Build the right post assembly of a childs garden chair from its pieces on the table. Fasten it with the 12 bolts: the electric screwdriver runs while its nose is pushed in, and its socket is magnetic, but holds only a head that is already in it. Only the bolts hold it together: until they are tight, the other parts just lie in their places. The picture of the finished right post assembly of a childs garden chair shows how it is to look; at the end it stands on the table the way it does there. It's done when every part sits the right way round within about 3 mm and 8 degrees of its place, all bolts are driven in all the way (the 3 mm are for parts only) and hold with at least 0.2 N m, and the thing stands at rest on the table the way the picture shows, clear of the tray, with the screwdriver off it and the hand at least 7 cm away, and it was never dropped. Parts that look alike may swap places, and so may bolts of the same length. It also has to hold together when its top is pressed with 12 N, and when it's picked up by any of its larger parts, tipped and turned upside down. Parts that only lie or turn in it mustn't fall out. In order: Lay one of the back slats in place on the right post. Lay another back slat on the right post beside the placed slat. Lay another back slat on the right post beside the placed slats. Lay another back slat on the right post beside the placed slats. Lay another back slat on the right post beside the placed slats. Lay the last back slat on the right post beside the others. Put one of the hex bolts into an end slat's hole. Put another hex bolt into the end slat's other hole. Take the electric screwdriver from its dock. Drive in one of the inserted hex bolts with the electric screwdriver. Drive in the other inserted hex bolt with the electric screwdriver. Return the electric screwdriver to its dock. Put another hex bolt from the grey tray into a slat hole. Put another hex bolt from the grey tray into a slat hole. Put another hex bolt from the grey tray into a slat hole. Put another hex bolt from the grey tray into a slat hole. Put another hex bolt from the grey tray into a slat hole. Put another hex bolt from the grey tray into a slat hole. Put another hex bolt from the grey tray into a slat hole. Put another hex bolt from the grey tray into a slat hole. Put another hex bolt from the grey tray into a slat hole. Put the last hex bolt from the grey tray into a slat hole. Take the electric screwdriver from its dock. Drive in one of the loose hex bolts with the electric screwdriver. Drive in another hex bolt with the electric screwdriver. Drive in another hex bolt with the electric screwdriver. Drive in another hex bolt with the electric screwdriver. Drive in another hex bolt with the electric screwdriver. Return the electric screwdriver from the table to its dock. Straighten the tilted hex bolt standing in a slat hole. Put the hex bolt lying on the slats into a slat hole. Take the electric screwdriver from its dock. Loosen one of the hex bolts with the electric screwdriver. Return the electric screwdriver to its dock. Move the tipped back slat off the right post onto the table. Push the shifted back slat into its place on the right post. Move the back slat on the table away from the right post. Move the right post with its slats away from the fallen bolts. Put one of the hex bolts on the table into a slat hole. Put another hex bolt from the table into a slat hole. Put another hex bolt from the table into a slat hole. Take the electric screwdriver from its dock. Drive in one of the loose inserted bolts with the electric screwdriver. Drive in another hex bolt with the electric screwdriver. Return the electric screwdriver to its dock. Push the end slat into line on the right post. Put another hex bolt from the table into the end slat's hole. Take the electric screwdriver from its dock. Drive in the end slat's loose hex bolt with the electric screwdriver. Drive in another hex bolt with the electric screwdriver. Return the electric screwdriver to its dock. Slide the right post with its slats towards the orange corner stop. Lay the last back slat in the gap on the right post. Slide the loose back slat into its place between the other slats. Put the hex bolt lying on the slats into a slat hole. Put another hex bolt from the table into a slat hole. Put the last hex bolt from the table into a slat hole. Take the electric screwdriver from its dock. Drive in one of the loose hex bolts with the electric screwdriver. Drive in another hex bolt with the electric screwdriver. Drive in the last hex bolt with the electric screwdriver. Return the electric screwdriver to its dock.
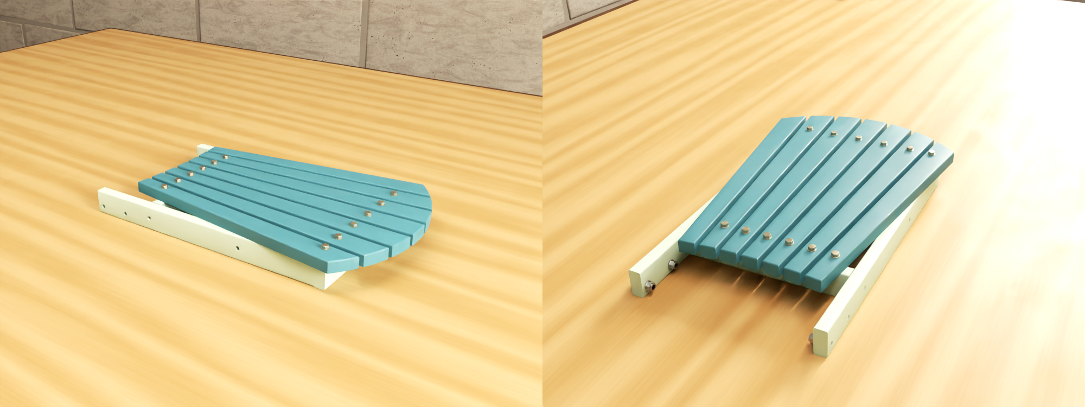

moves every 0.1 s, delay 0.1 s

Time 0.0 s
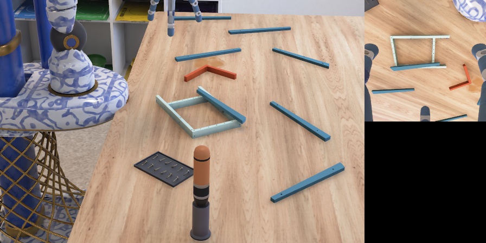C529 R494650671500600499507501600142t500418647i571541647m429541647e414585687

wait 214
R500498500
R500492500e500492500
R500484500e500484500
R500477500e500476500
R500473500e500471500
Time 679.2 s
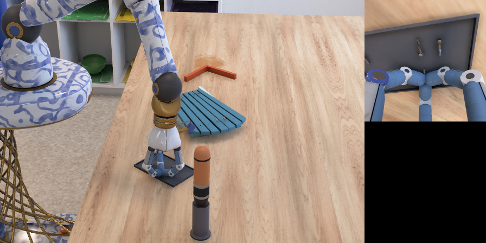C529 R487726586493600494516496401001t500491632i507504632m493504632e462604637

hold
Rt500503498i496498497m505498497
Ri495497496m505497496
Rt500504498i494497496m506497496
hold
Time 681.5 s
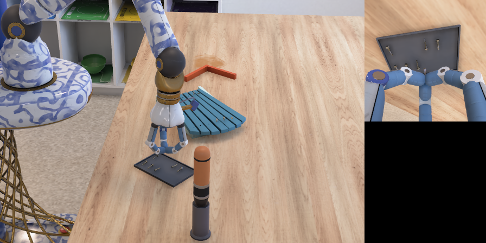C529 R490710592493600494517495402001t500491632i507504632m493504632e457595643

R527493544501476500500
R527497545501474500500
R527499545500473499500
R528500546500473499500
R528500547500474499500
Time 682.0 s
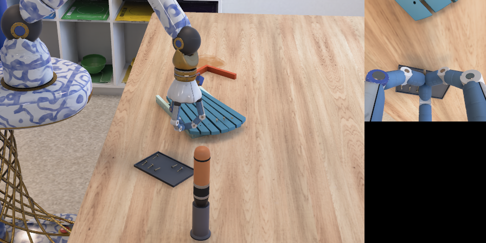C529 R504707618497600492561495421001t500491632i507504632m493504632e454591657

R528500547500474500500e502504522
R528500547499473500500
R528500547499473499500
R527500546499474499500
R527499545499474500500
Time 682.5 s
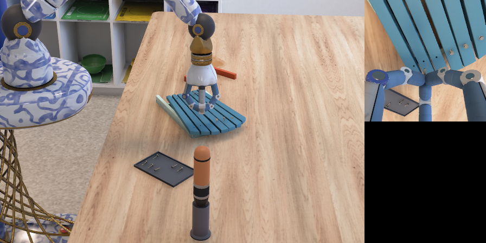C529 R516707640501599490589494454001t500491632i507504632m493504632e454593665

R526500543498476500500
R524501539498478500500
R522502535498479500500
R519504532499481500500
R516507527499487499500
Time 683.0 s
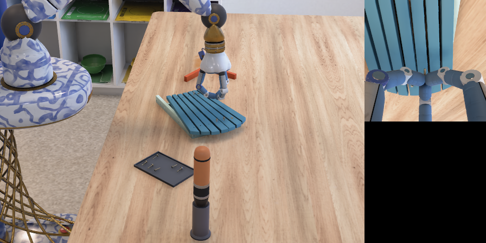C529 R528708663506599488600494498001t500491632i507504632m493504632e457600674

R512510522
R509514515
R506515509
R502511504
R500505501
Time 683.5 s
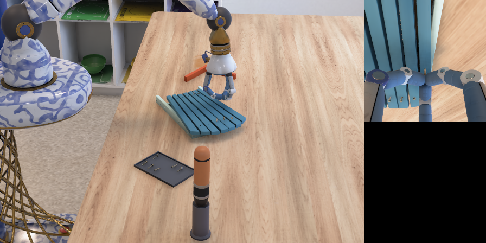C529 R532714671507599488600493502001t500491632i507504632m493504632e460606678

hold
hold
hold
Rt500502499
hold
hold
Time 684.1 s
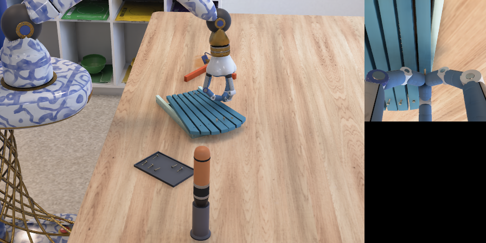C529 R532715671507599488600493502001t500491632i507504632m493504632e460607678

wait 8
R499501500t500504497i495498496m505497496
R495504499500501500500i494497496
R493506498
R494506497500501500500
R496505498
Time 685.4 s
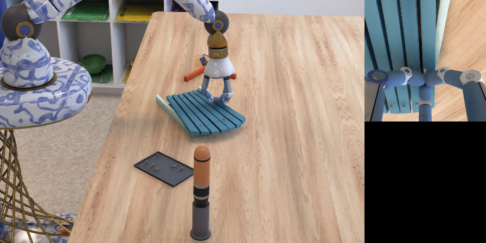C529 R530716670507599488600493501000t500491631i507504632m493504632e460607678

R498503499
R499502500
R500502500
R500501500t500502499i496498498m503498498
Rt500501500i499500500m501500500
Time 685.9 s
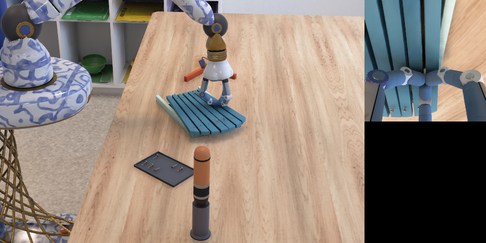C529 R530718670507599488600493501000t500491632i507503632m493504632e460607678

Rt500499500i501500500m499500500
Rt500498500i502501500m498501500
Rt500497500m498501500
Rt500496500i504503500m496502500
hold
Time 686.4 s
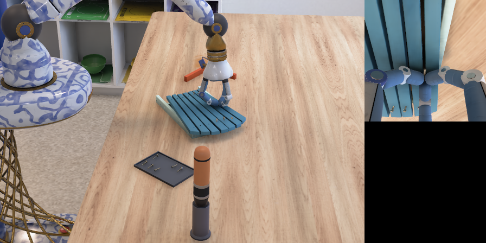C529 R530718670507599488600493501006t500488632i509505632m491505632e460607678

Rt500498500i503502500
R500500500503500502500m498501501
R499501500509500505500m499501501
R500501500513505506500
R500501500509518504500
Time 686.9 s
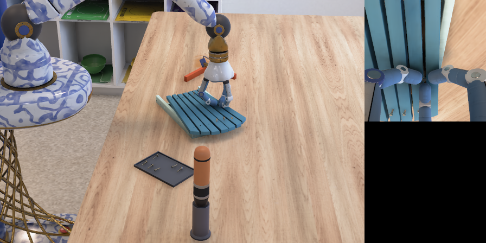C529 R529718670501600497600499498012t500486632i512507632m488507632e462608672

R500500500504529501500
R499500501501533500500
R500500500500522500500
R500500500500492500500
R500500500500466500500
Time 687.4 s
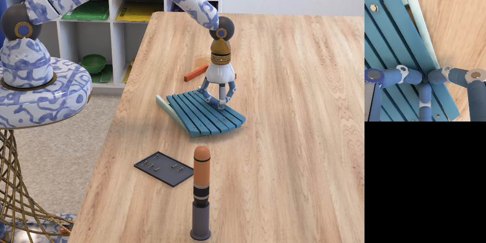C529 R529719670499600500592501461012t500486632i512507632m488507633e463609673

R500499499500455500500
R500500499500453500500e501498490
R500500500500453500500
R500500501500468500500
R500499500500504500500
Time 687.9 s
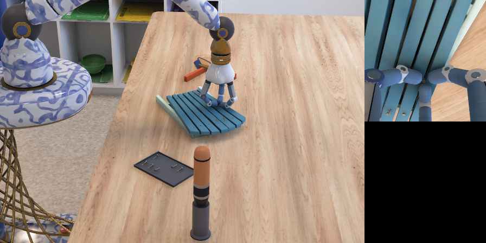C529 R529719670499600500592501538012t500486632i512507632m488507633e463608668

R500499500500531500500
R500500501500532500500
R500500500500521500500
R500500500500510500500
hold
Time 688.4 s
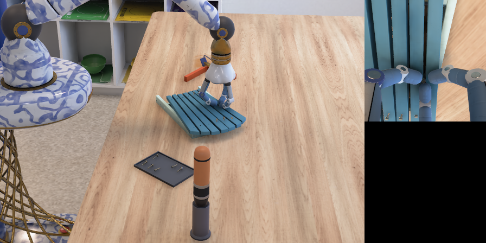C529 R529718670499600500600501503012t500486632i512507632m488507633e463609670

hold
Rt500501500i499500500m501499500
Rt500505500i496498500m504498500
hold
Rt500504500i496498500m504498500
Rt500504501i496498500m504497500
Rt500504501i496498500m504497500
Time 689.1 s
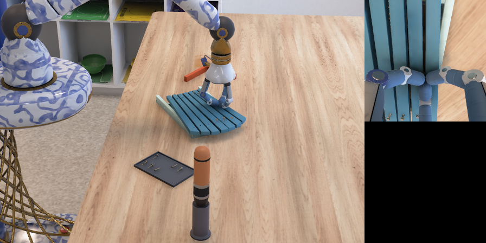C529 R529718670499600500600501502003t500491632i509505632m492505633e463609670

Rt500500499i498499500m501500500
Rt500502497i498498497m504498496
Rt500503497i496497496m505497495
R500498500
R500495500t500504497i495498496m505497496
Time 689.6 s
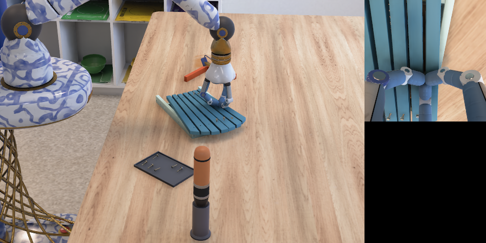C529 R529718670499600500600501502001t500491632i507504632m493504633e463609670

R500492500t500505497i494497496m506497496
R499489499i493497495m507496495
R500488499
R499488500
R496488503500501500500t500505496
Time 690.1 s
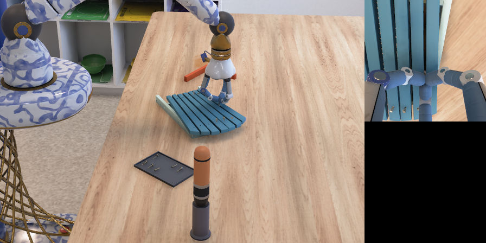C529 R529714670499600500600501502000t500492632i507504632m493504632e462606670

R492488506
R484492512500502500500
R477498517500503501500
R473500520500504501500
R472500520500504500500
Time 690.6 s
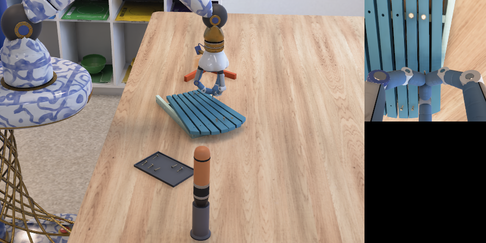C529 R521710676499600500600501499000t500492632i507504632m493504633e455598674

R474499519500503500500
R476499517500503501500
R481500514
R485501511500502500500
R489504508
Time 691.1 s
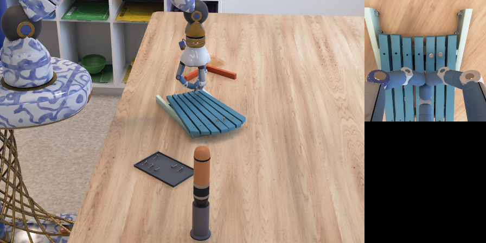C529 R509710684499600500600501494000t500492632i507504632m493504633e449592678

R493506505
hold
hold
R500500500
hold
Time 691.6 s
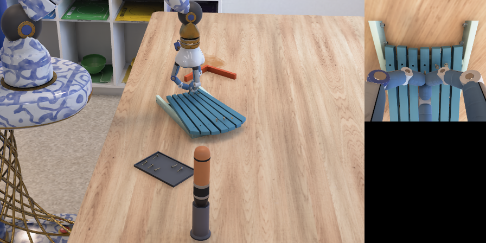C529 R506712685499600500600501493000t500492632i507504632m493504633e449592679

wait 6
Ri493497496
Rm508496494
hold
hold
Ri493497495
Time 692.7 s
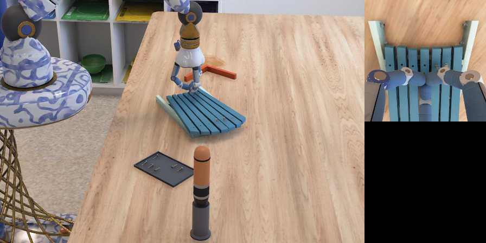C529 R506712685499600500600501493000t500492632i507504633m493504633e449592679

Rt500505496
R499500501
R499502503
R498502505
R498502504
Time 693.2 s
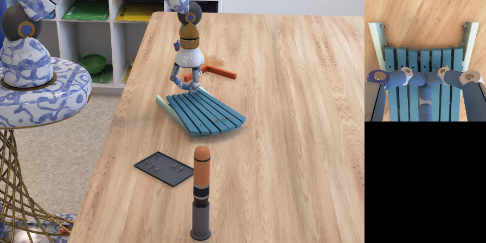C529 R506713686499600500600501493000t500492632i507504633m493504633e449592680

R499502502
R500502500
R500502500
R500502500
hold
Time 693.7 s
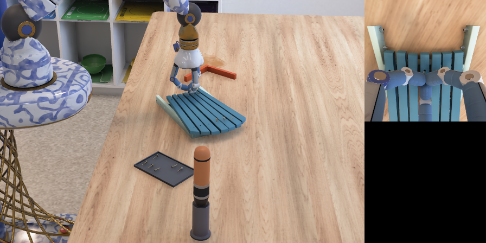C529 R506714687499600500600501493000t500492632i507504633m493504633e449593680

R500501500
hold
R499501500
R500502500
R500500500t500505497
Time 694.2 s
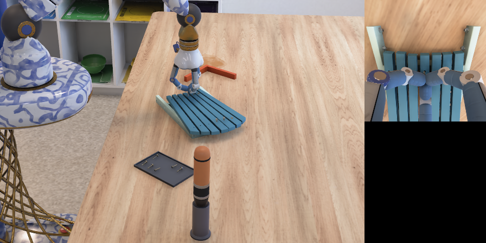C529 R506714687500600500600500493000t500492632i507505633m493504632e449593680

hold
hold
hold
hold
Rm507496495
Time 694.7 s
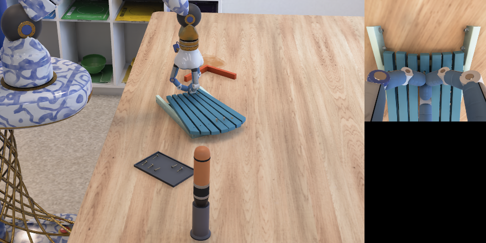C529 R506714687499600500600501493000t500492632i507505633m493504632e449593680

hold
hold
hold
hold
hold
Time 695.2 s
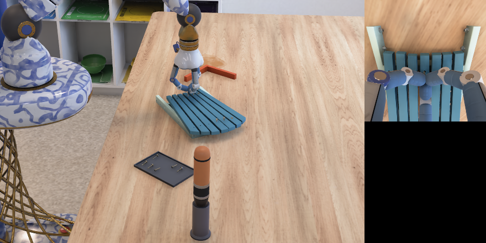C529 R506714687499600500600501493000t500492632i507505633m493504632e449593680

hold
Ri493496494
hold
hold
hold
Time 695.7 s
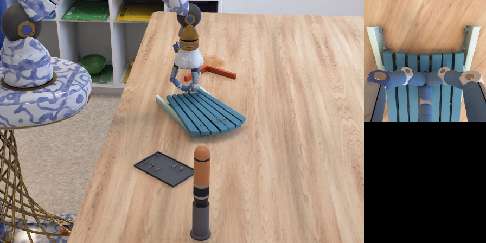C529 R506714687499600500600501493000t500492632i507505633m493504632e449593680

hold
Ri493495494m507495494
hold
hold
R500498499m507495495
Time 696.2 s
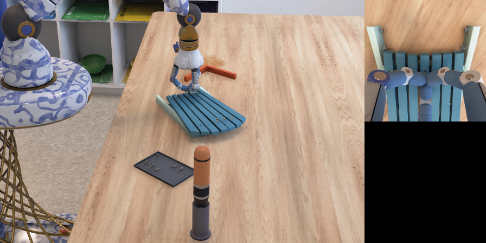C529 R506714687499600500600501493000t500492632i507504633m494504632e449593680

R500496499
R500495499
R501495499
R501496498
R501497497
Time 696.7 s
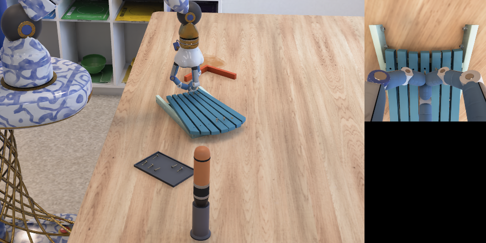C529 R506712686499600500600501493000t500492632i507504633m494504632e448592680

R501499497
R501499498
hold
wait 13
R499500501
R499502502
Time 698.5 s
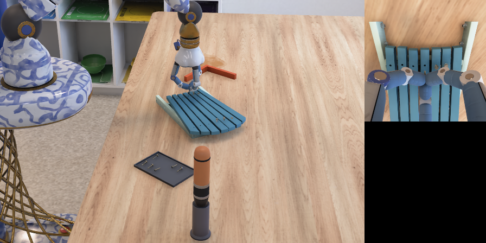C529 R506712686499600500600501493000t500492632i507504633m494504632e448592679

R498502504
R498503505
Ri493496495
R500502501
R500502500t500506496
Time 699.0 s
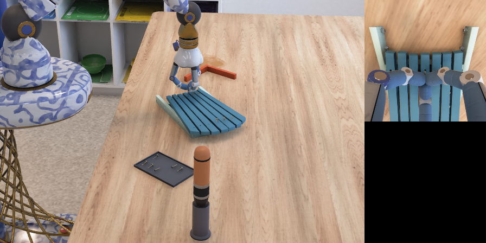C529 R505713687499600500600501493000t500492632i507504633m494504633e448592680

R500502500
hold
R500501499
R500501499
R500501500
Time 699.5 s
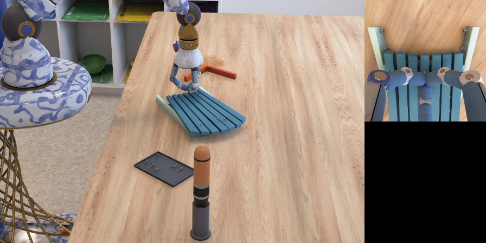C529 R506714687499600500600501493000t500492632i507504633m494504633e449593680

R500501500
R500502500
R500502500
R500502500
R500502500
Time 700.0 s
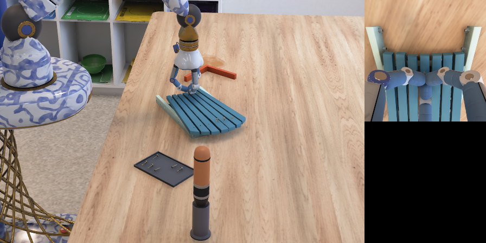C529 R506715687499600500600501493000t500492632i507504633m494504633e449593680

R500503500
R500503500
R500502500
R500502500
Ri493495494
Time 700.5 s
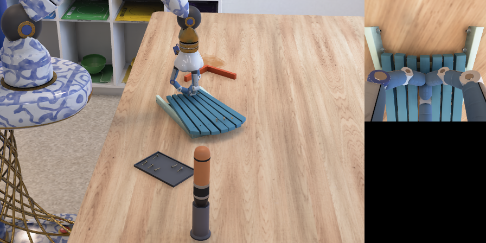C529 R506716687499600500600501493000t500492632i507504633m494504633e450594680

R500501500
R500501500m507495494
R500502500
hold
R500500500
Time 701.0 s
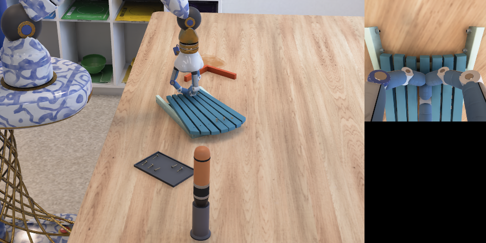C529 R506717687499600500600501493000t500492632i507504633m494504633e450595680

hold
hold
hold
hold
hold
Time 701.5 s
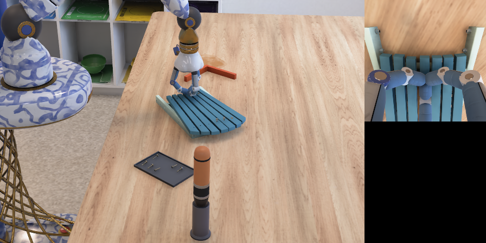C529 R506717687499600500600501493000t500492632i507504633m494504633e450595680

Ri492496494
Rt500505497i493496495m506496495
R499500500t500502499i497498498m503498498
Rt500499500i501500500m499500500
Ri501501500m499501500
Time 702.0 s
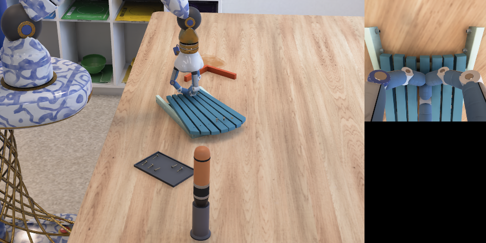C529 R506717687499600500600501493000t500492633i507504633m494504633e450594680

Rt500498500i502501500m498501500
Rt500496500i503502500m497502500
Ri503502500m496502500
hold
hold
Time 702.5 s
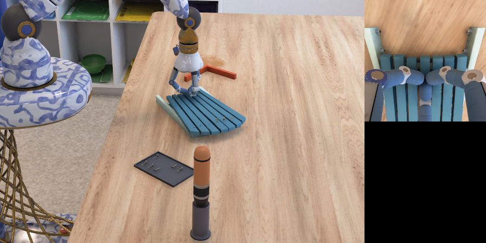C529 R506717687499600500600501493007t500488633i510506633m490506632e450594680

R500498500
R500496500
R500492499
R500489499
R499491500
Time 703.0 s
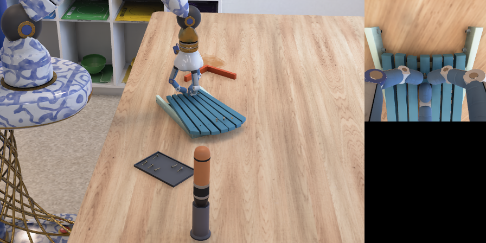C529 R506715687500600500600500493009t500488633i511506633m489506633e450593680

hold
R500499500
hold
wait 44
R499496497
R497489491
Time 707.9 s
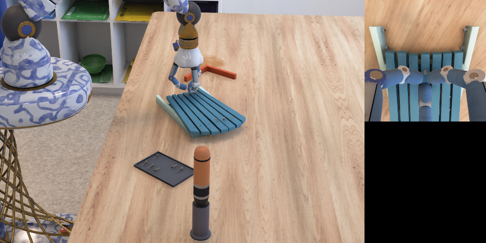C529 R505713687499600500600501493009t500488633i511506633m489506633e448592680

R494486482500495500500
R490489472500484500500
R488493465500474500500
R487496461500467501500
R487499461500463501500
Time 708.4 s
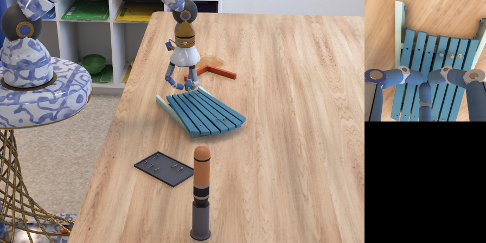C529 R502708674500600500598500519009t500488633i511506633m489506633e446585668

R488500461500462501500
R488499461500462500500
R487499461500462500500
R486500461499462500500
R486500460499462500500
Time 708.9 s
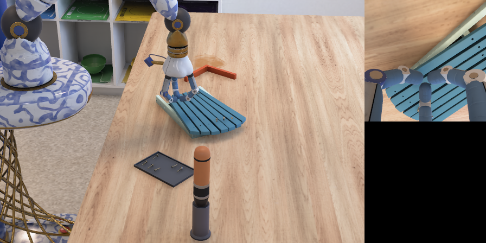C529 R496707653500600500564500577009t500488633i511506633m489506633e444581651

R486500460500463501500
R486500460500463501500
R487500461500462500500
R487500461500462500500
R486500460500462500500
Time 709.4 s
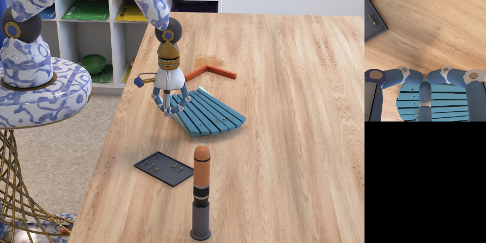C529 R491708635500600500508500600009t500488633i511506633m489506633e441580637

R486502460500463500500
R487506463499467500500
R489511467499475500500
R491515474500485500500
R493519480
